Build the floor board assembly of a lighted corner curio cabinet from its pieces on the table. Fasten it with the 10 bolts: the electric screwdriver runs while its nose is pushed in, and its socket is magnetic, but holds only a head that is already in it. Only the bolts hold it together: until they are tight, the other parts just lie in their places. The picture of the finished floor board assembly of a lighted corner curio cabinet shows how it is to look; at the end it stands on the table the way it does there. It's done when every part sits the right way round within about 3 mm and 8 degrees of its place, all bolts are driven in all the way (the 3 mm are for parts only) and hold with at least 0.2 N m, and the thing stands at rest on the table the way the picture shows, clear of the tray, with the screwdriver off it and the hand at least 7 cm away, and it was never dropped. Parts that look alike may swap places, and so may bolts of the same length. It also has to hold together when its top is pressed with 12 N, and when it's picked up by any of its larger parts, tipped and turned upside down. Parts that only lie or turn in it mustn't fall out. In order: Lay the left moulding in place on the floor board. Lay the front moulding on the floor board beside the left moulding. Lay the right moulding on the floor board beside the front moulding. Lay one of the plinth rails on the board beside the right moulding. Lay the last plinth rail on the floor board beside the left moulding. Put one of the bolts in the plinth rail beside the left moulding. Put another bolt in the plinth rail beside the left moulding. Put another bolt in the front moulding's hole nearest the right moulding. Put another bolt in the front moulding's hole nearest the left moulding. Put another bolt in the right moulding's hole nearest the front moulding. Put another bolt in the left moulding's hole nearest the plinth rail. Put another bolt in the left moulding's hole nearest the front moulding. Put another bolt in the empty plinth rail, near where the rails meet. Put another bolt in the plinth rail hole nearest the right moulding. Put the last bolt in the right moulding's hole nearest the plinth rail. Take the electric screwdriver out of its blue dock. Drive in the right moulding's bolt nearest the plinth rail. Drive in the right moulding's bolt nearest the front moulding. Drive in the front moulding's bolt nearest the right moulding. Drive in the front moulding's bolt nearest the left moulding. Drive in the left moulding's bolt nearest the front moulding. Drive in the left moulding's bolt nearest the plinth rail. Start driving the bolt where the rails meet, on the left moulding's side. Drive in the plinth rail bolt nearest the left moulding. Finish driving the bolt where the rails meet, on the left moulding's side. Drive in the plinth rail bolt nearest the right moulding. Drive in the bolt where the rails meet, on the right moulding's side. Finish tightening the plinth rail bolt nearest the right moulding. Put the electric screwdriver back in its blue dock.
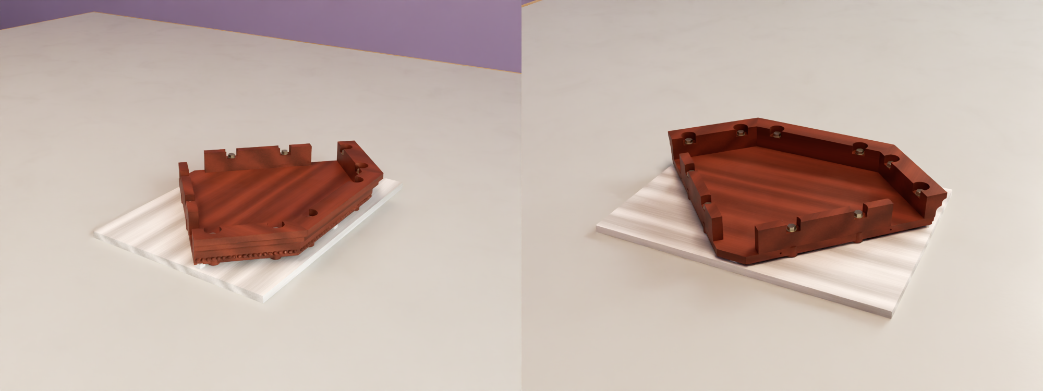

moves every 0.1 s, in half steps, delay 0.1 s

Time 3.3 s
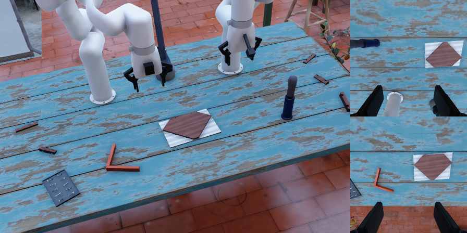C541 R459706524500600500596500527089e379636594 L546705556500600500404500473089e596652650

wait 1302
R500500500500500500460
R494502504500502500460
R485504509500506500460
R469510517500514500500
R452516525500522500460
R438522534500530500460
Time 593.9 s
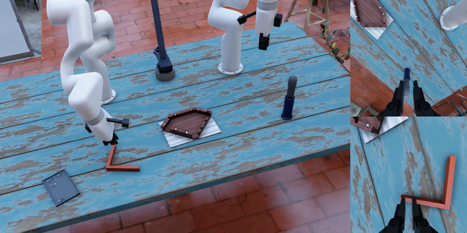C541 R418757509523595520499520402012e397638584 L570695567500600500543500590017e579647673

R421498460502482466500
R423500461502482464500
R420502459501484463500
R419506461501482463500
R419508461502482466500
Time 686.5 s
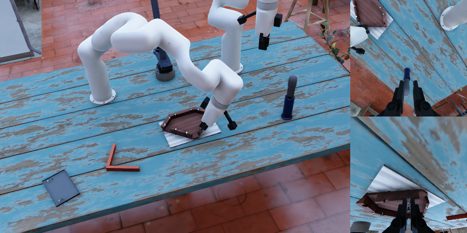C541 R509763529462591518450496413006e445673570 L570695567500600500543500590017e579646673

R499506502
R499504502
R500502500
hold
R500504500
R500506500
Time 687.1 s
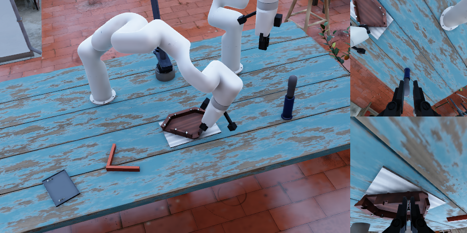C541 R509764529463591518450496413006e446673570 L570695567500600500543500590017e579646673

R500508500
R500506500
R500506500
hold
R501502498
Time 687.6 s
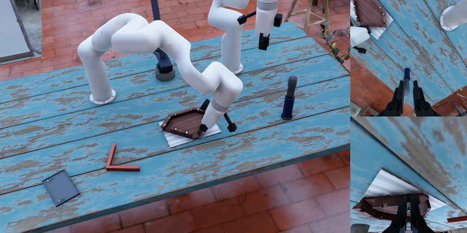C541 R509766529462591518450496413006e446674570 L570695567500600500543500590017e579646673

hold
hold
R500500500
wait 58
R500500500500500500515
R500500500500500500506
hold
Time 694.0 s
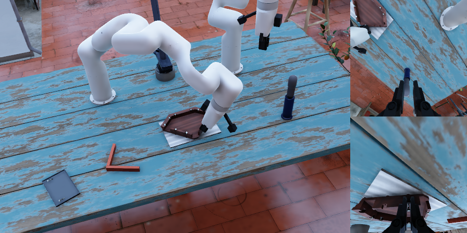C541 R509766529462591518450496413006e446674570 L570695567500600500543500590017e579646673

hold
hold
R500498500
R503492499
R503482497
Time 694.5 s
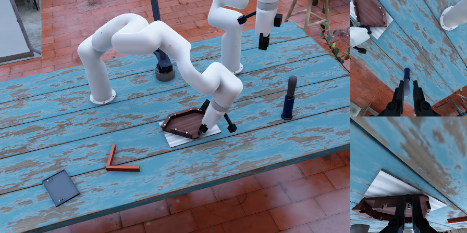C541 R509766529462591518450496413012e446674570 L570695567500600500543500590017e579646673

R502470494
R489462489501496498500
R475460478500492496500
R449468467501488492500
R428482460502484490500
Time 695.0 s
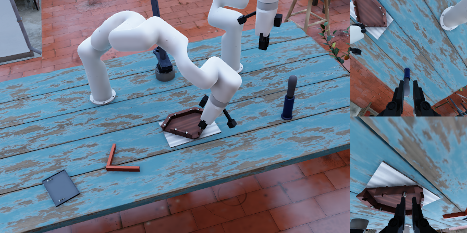C541 R508759527463591517452497412012e443670570 L570695567500600500543500590017e579646673

R413492454501480487500
R410500457502476486500
R408504452502476486500
R408504445502476486500
R410502446502476486500
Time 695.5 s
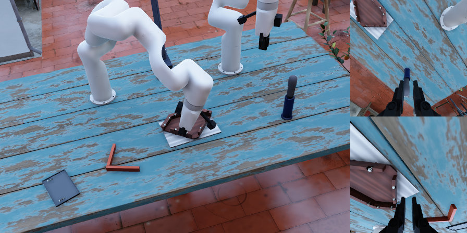C541 R485756515471595512470503405012e428654571 L570695567500600500543500590017e579646673

R409502448502478486500
R406502449504478486500
R408502450504476486500
R409500448502476486500
R412500447502478486500
